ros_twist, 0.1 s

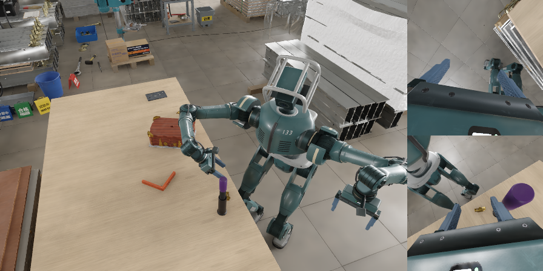R 419 -84 202, -45 54 -71, 77 64 0, 68. L 365 448 292, 0 0 -100, 0 -100 0, 110. Base. Camera 1149 453 1185, -57 -51 -65, -65 76 -2

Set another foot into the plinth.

right_twist: {linear: {x: 0.006, y: -0.008, z: -0.232}, angular: {x: 0.30, y: 0.24, z: 0.01}}
right_gripper: {position: 0.068}
left_twist: {linear: {x: 0.000, y: 0.000, z: 0.000}, angular: {x: 0.00, y: 0.00, z: 0.00}}
left_gripper: {position: 0.110}
cmd_vel: {linear: {x: 0.000, y: 0.000}, angular: {z: 0.00}}
